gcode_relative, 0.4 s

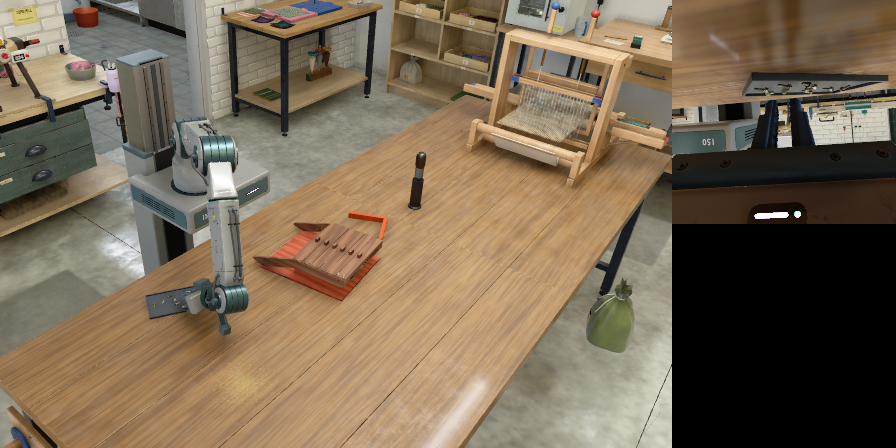R 365 -300 793, -86 12 -50, -14 -99 0, 12. Base. Camera 1400 -1061 1863, -50 67 -55, 79 62 4

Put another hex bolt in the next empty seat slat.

G91 G1 X-22.3 Y2.9 Z-10.1 A0.0 B0.0 C-1.4 S11.9
